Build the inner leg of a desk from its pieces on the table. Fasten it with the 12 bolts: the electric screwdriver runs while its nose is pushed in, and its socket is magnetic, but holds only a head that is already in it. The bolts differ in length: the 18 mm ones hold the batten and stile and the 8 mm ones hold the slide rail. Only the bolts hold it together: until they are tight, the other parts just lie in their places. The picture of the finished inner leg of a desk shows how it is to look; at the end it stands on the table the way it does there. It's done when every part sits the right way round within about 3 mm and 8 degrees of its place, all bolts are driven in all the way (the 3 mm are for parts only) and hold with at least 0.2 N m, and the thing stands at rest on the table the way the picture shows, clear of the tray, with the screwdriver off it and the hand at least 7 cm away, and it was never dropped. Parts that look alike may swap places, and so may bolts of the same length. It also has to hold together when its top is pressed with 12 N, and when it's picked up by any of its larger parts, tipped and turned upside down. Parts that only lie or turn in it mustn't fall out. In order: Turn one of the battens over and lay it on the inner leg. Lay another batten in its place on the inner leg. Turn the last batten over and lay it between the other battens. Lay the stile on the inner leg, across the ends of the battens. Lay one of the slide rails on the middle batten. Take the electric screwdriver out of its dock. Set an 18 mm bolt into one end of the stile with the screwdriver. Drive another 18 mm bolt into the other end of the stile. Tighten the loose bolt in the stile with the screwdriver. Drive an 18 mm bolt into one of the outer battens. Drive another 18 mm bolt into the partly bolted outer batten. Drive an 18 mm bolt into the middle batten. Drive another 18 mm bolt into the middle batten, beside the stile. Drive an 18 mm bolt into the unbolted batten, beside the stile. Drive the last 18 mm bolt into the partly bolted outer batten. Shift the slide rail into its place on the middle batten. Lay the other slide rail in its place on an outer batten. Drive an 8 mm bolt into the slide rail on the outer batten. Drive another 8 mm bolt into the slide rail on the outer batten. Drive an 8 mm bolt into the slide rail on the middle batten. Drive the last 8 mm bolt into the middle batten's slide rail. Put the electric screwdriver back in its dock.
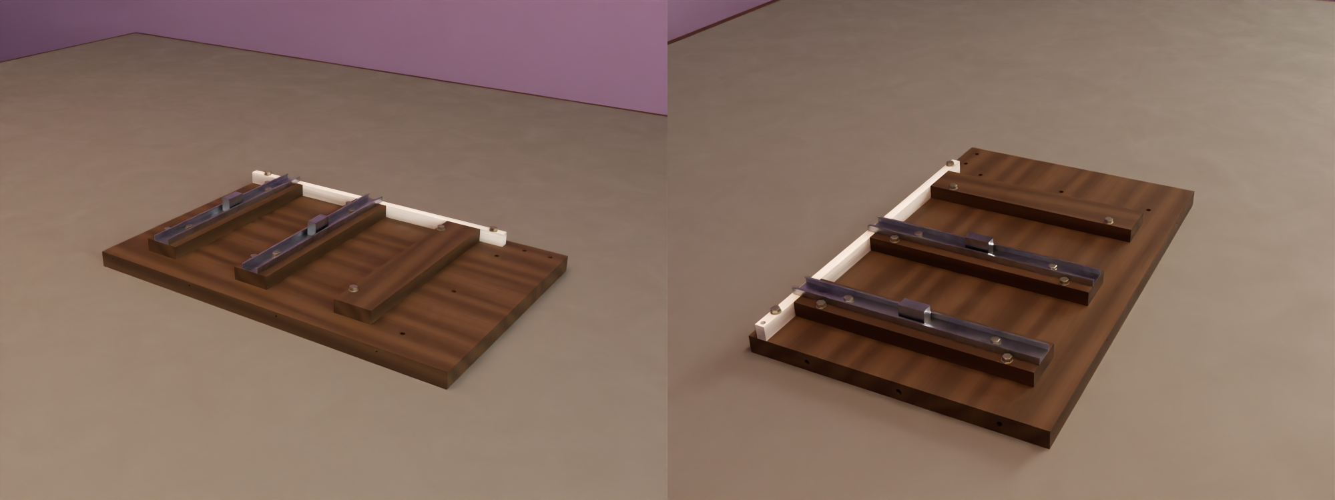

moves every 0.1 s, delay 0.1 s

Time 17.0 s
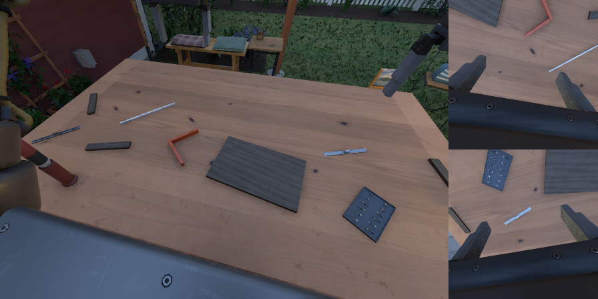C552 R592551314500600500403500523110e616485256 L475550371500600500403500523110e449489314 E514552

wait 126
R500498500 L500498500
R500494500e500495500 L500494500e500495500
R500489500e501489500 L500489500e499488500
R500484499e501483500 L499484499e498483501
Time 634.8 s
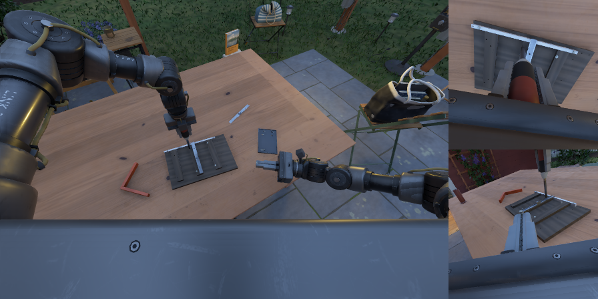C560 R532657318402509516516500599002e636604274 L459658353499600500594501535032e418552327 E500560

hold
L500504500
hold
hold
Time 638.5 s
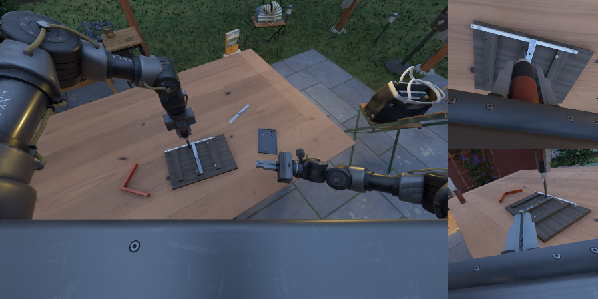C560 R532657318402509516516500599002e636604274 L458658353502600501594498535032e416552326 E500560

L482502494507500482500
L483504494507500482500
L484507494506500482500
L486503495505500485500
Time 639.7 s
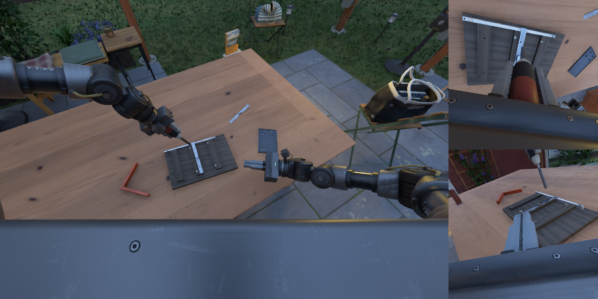C560 R519661320402509516516500599002e629610278 L453646346535592514587462532032e381551310 E500560

R457515507 L540484480497500509500
R462513506 L541486480497500509500
R474508504 L539488481496500509500e554482521
R484505502 L539488480496500509500
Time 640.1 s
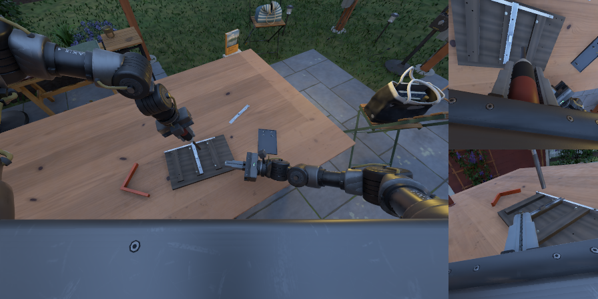C560 R500668323402509516516500599002e613619284 L469641338524597509591475534032e397544319 E500560

R494502501 L537487480497500509500
L539486480497500509500
L538487480497500509500
L537487481497500508500e558485502
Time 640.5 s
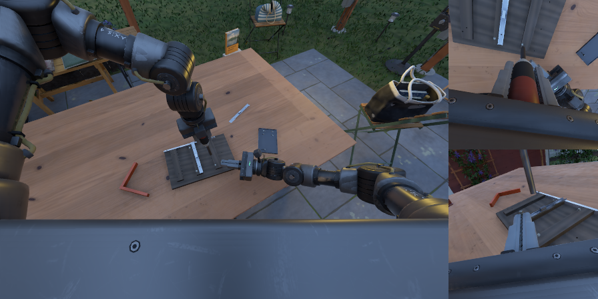C560 R498667323402509516516500599002e610620285 L486634329510599504593489535032e422536326 E500560

L533489482497500507500
L528493485497501506500
L514501491
L503506498
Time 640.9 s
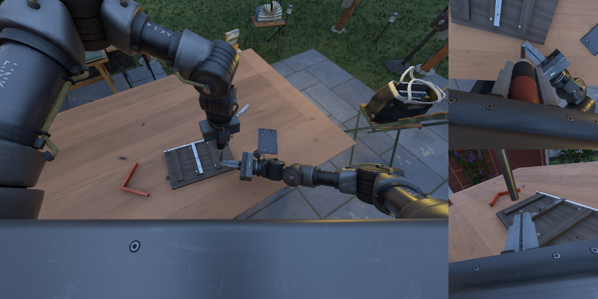C560 R498668323402509516516500599002e609620285 L499631323500600500594500534031e444532326 E500560

L498505501
R499500500
hold
hold
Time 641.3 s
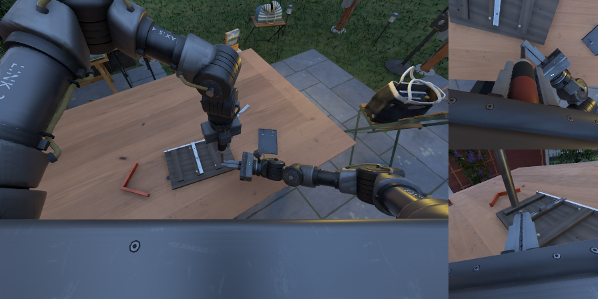C560 R498668323402509516516500599002e610620285 L499633323500600500594500534031e446534326 E500560

hold
hold
hold
hold
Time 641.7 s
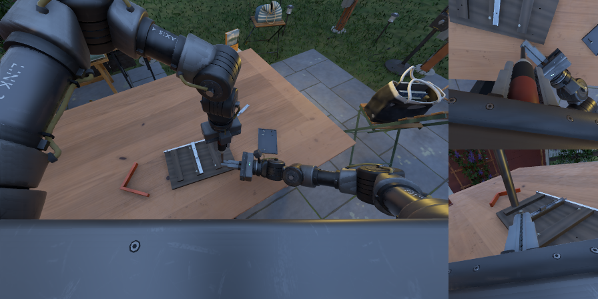C560 R498668323402509516516500599002e609620285 L499633323500600500594500534031e446534326 E500560

hold
hold
hold
hold
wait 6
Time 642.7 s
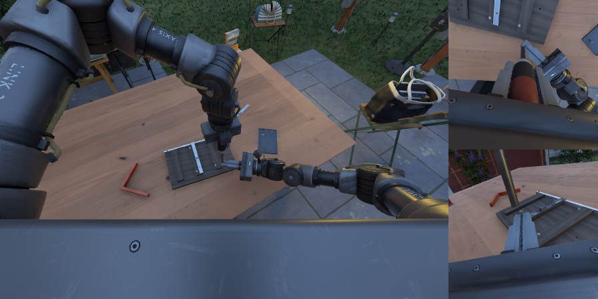C560 R498668323402509516516500599002e609620285 L499633323500600500594500534031e446534326 E500560

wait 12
L500500500
L499503502
L499506503
L499506502
L499505501
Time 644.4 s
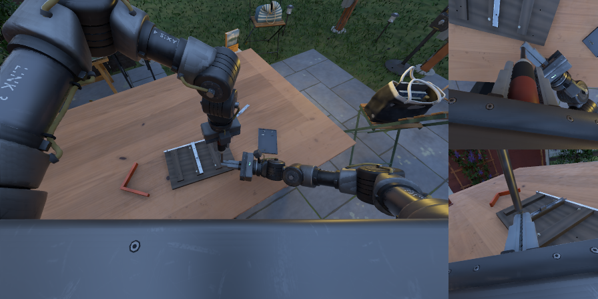C560 R498668323402509516516500599002e609620285 L499635324500600500594500534031e446535326 E500560

L500505500
L500506500
L500507500
L499506500
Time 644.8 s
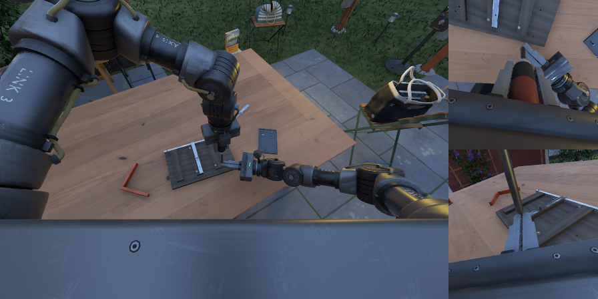C560 R498669323402510516516500599002e609620285 L499637324500600500594500534031e446537327 E500560

hold
hold
hold
hold
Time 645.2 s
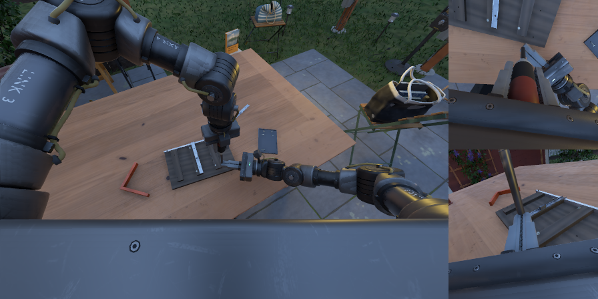C560 R498669323402510516516500599002e609620285 L498638324500600500594500534031e446538327 E500560

hold
L500501500
L500498499
L501496499
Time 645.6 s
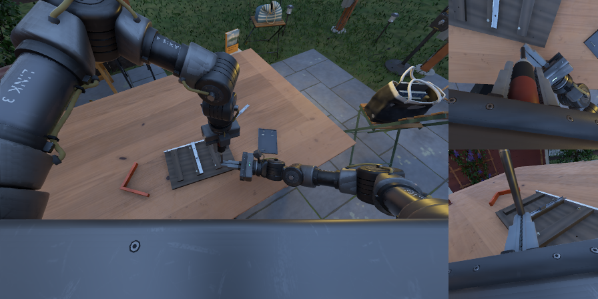C560 R498668323402510516517500599002e609620285 L498638324500600500594500534031e446537327 E500560

hold
hold
hold
hold
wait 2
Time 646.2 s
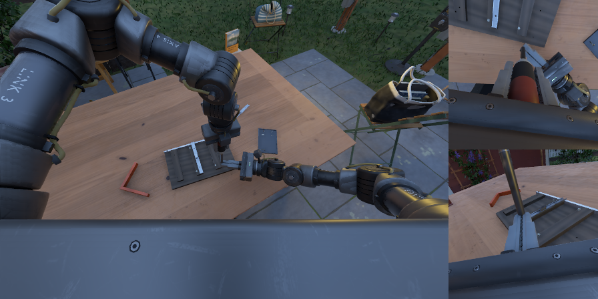C560 R498668323402509516516500599002e609620285 L499637324500600500594500534031e446537326 E500560

hold
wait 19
R499500500500500500514
R499500500500500500512
hold
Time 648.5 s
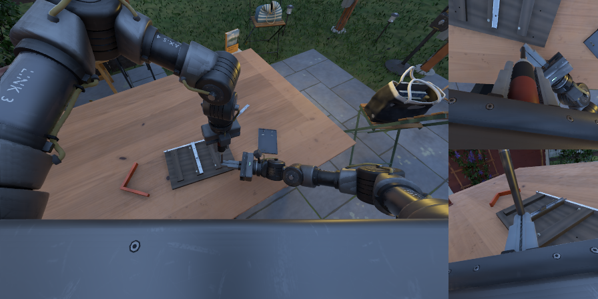C560 R498668323402509516516500599001e609620285 L499637324500600500594500534031e446537327 E500560

hold
R501500499
R503499499
R507499499
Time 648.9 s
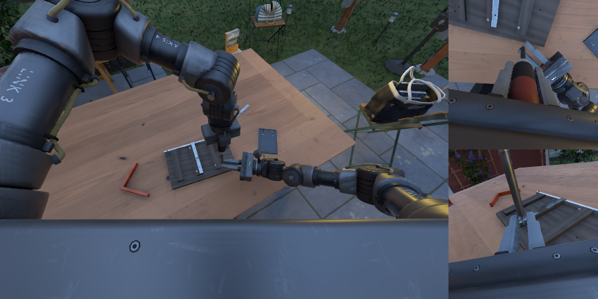C560 R498668323402509516516500599013e609620285 L499637324500600500594500534031e446537327 E500560

R511499499 L499497500
R515499498 L499496500
R513499498
R510499498499500500500
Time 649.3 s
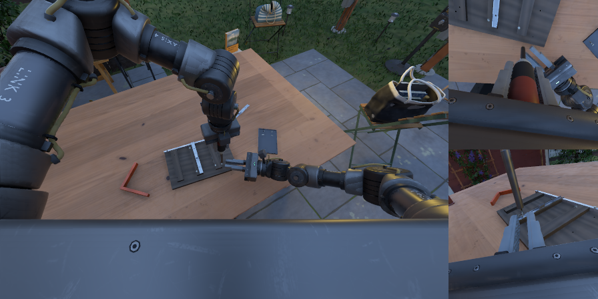C560 R503668323402509516516500599013e613619284 L498636324500600500594500534031e445536327 E500560

R507500501493501498500 L494500501
R508502504486502496500 L487501504
R508503507481503495500 L475502509
R509504508476504493500 L464503512e469497501
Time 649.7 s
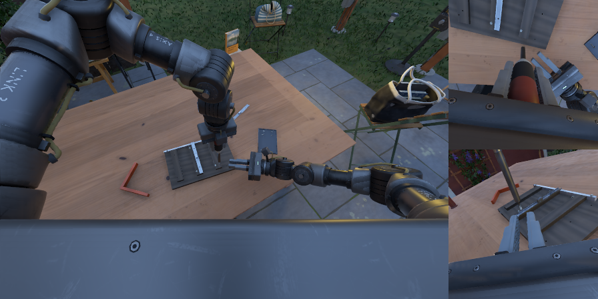C560 R507668324403515517519514597013e616617283 L495637325500600500594500534031e443537327 E500560

R512505509472506491500 L456504515500499500500
R514505510470508491500 L453505516
R515505511468510490500 L451506515
R515504511468512490500 L451505516
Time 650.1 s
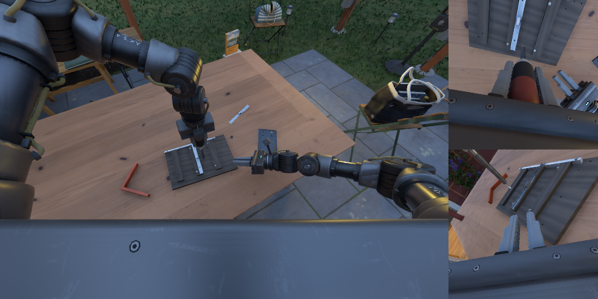C560 R512671328407534516532549581013e620612285 L476640331500600500594500535031e427537327 E500560

R515503511470514490500 L451505516
R516504510470515490500 L451505516501500501500e463499490
R516504510471516490500 L452505516
R516505511472518489500 L453505516
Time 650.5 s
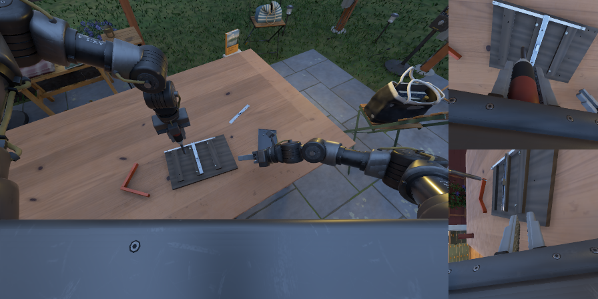C560 R519672332417555514555571544013e622606289 L455642338500600501594500535031e409538323 E500560

R516505511473520489500e497487516 L458509514
R515504510474521489500 L466514511e476517491
R516504510475522488500 L480515507
R516503510477524488500 L493513503
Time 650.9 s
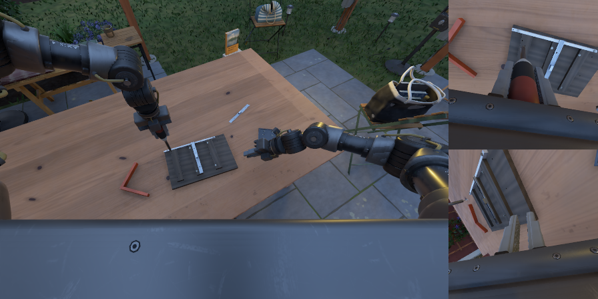C560 R526673337432572512572569495013e621600295 L438646344500600501594500535031e396540318 E500560

R516503510479525489500 L501506501
R517504510479526488500
R517503510481526488500
R516503510482527487500
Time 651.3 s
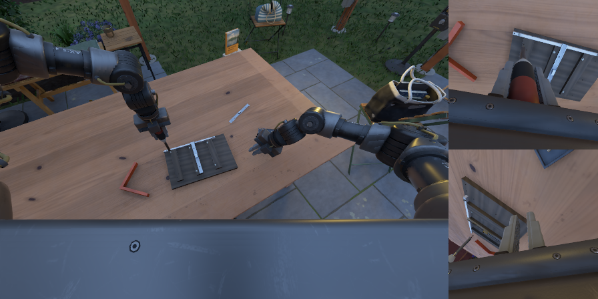C560 R533675342450586508572547449013e617597301 L438649344499600501594500535031e395544318 E500560

R515503510484529487500
R516503511486530487500
R517504510487530486500
R517502511489530486500
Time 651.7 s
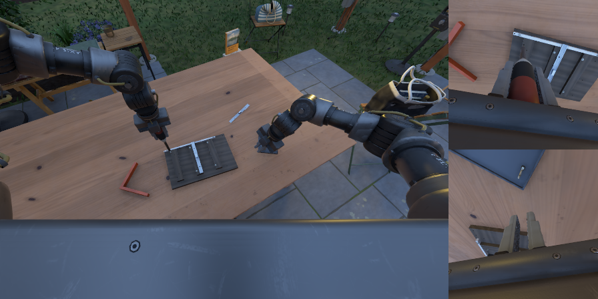C560 R540676346470595505548519414013e610595307 L438649344500600501594500535031e395544318 E500560

R516502511491531486500e475491516
R516503510493531486500e474485518
R515507508495528487500e474485517
R513512507496523489500
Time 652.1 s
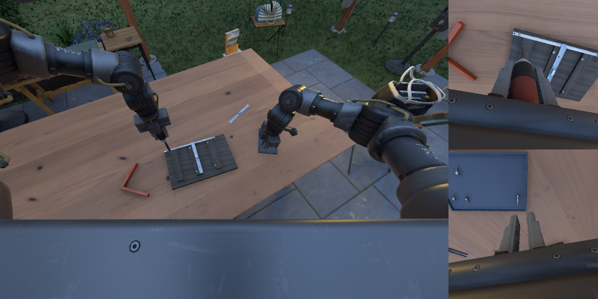C560 R547678351492600501507502400013e599592314 L438650344499600501594500535031e395544318 E500560

R508515504498513493500
R503514501
R500508500
R500502500
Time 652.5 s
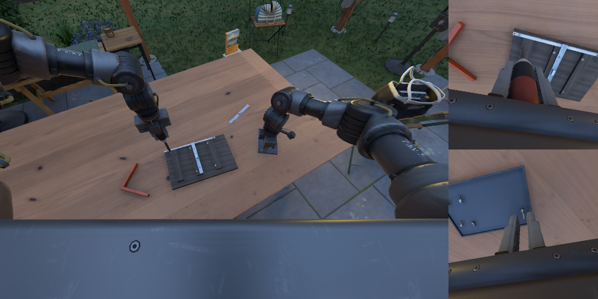C560 R550685353500600499491499400013e592592317 L438650344500600501594500535031e395545318 E500560

L500499499
hold
R500500500500501500500
hold
hold
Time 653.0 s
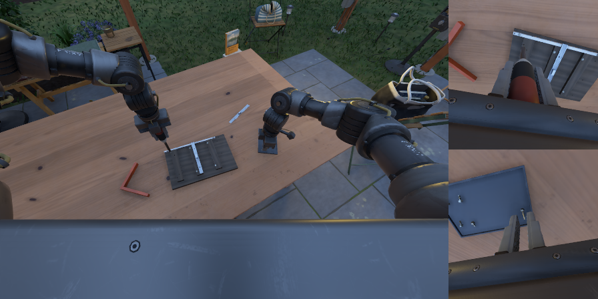C560 R550685353500600499490499400013e592592317 L438650344500600501594500535031e395545318 E500560

hold
hold
R500499500
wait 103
R500500499500500500503
R500502500498499500500 L500501500
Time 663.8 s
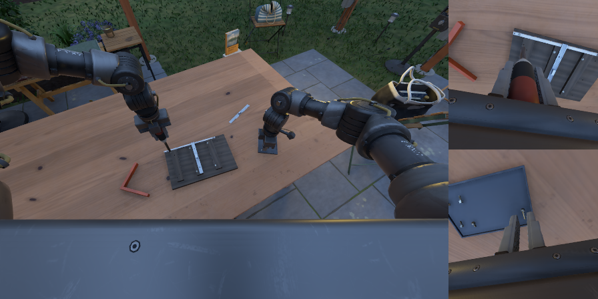C560 R550685353500600499490499400013e591592317 L438650344500600501594500535031e395545318 E500560

R500505500495499501500 L501504501
R500508500493499501494 L501505501
R500510500492499501500 L501505501
R500509500493500502500 L500504500
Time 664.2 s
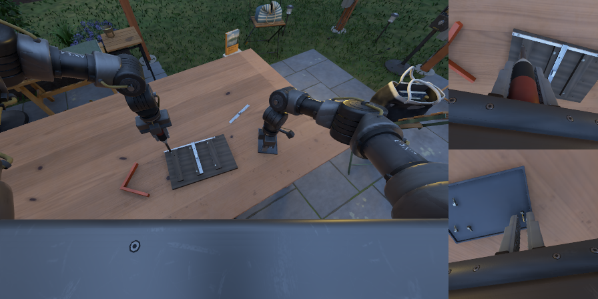C560 R550687353499600491492491401010e587593318 L438652345500600501594500535031e396546319 E500560

R500507499 L500503499
R501504499 L500503499
L500505499e498510499
Re500498501
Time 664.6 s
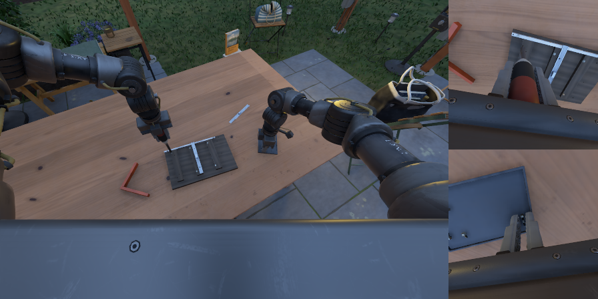C560 R550690353498599487492487401010e582593319 L438653345499600501594500535031e396547319 E500560

L499504500
hold
R500502499500500499496
hold
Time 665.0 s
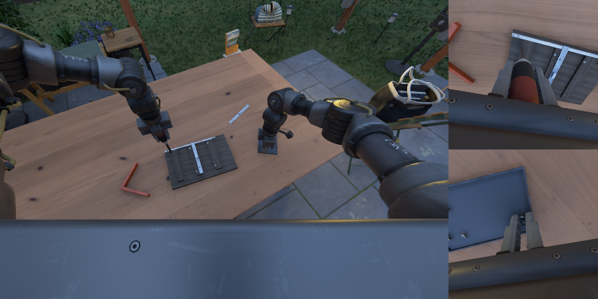C560 R550690353498599487491487401010e582593319 L438654345500600501594500535031e396548319 E500560

hold
hold
hold
R500500501
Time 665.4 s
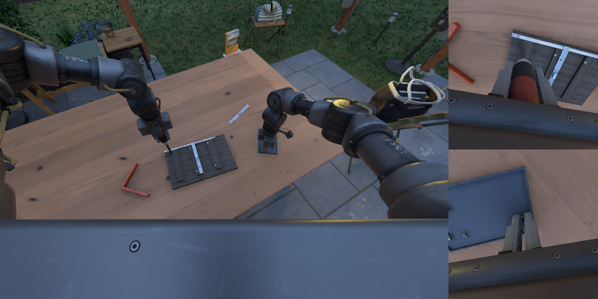C560 R550690353499599487491487401006e582593318 L438655345499600501594500535031e396549319 E500560

R500499503500500500497
R501499504
R501500502500500500504
hold
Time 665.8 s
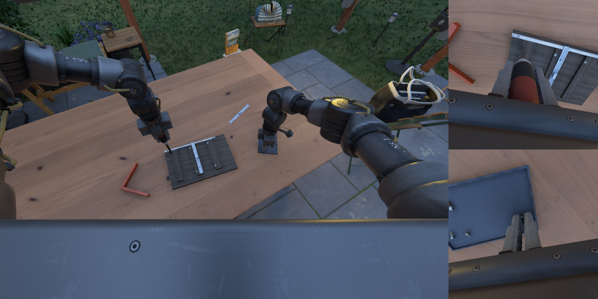C560 R550690354499599487491487401006e581593319 L438655345500600501594500535031e396549319 E500560

hold
hold
hold
R499500500502500500500
R497500500506500500500
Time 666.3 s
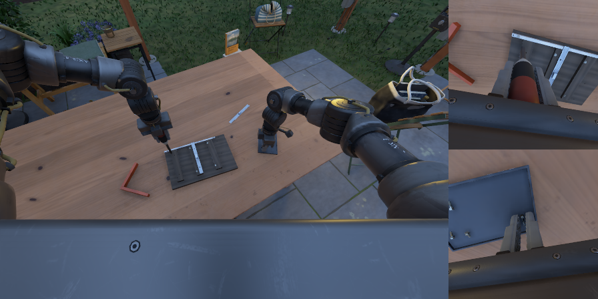C560 R550690354499599487491487401010e580593319 L438655345499600501594500535031e396549319 E500560

R496500499508499499500
R496500499508500499500
R497501500506500500500
R498502500503500500500 L500499499
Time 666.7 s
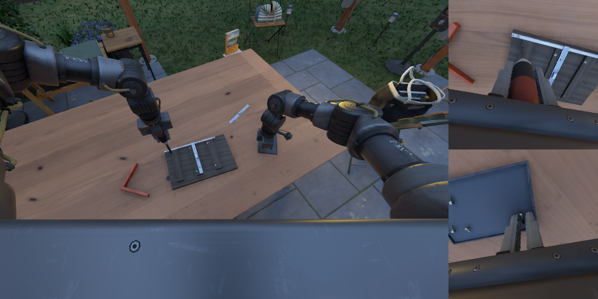C560 R548690354500600497492497400010e586594317 L438655345499600501594500535031e396549319 E500560

R499502500
hold
R500501499500500500497
L500499500499500500500
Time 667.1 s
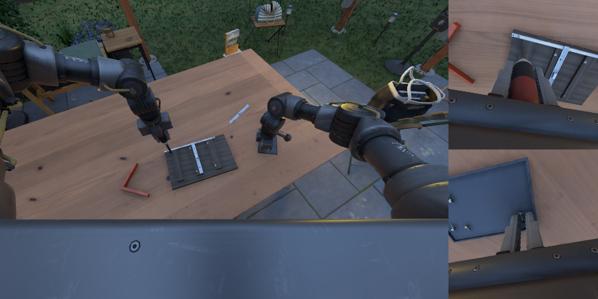C560 R548691354500600500492500400010e587595317 L438655345499600501594500535031e396549319 E500560

R500501500500500500496
hold
R500501499500500500497
hold
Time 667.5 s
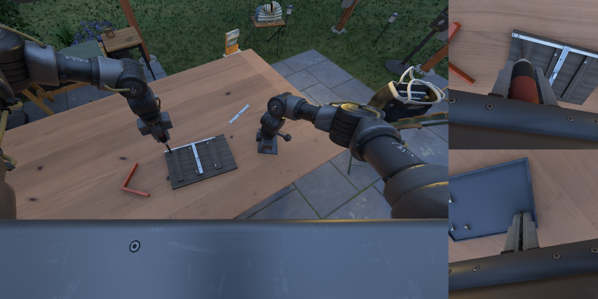C560 R548691354500600500492500400003e587595317 L438655345500600501594500535031e396549319 E500560

hold
hold
hold
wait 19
R500498500 L501500499
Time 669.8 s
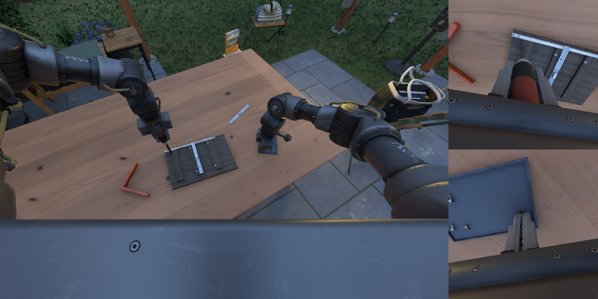C560 R548691354500600500492500400002e588595317 L438655345500600501594500535031e396549319 E500560

R501493499 L501502499
R500486499500497501500 L501503499
R498479496501491505500 L500504499
R497477493502484508500 L500504499
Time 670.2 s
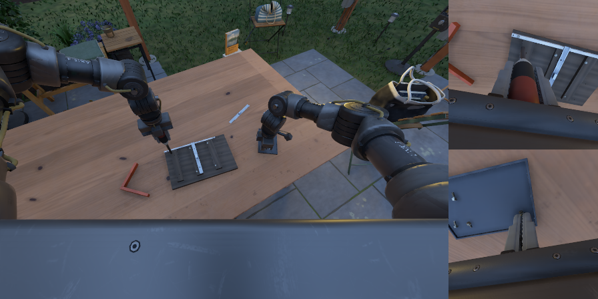C560 R548688354499600500493500400002e589593317 L438656345499600501594500535031e396550319 E500560

R496483491503478510500 L500505499
R495489490504475511500
R494493490506474512500 L500505500
R493494491507475512500
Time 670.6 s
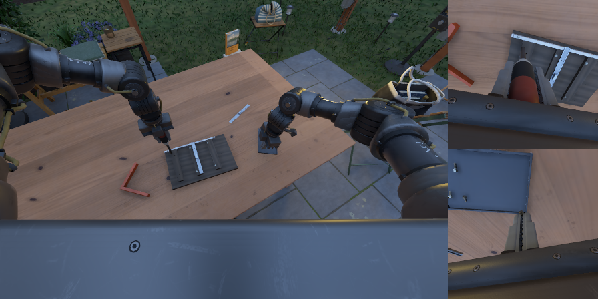C560 R546680350486599502523505403002e601590315 L438656345499600501594501535031e396550320 E500560

R493494490508476512500
R494493490510476512500
R495493489511476511500e526497486
R495493489512476511500
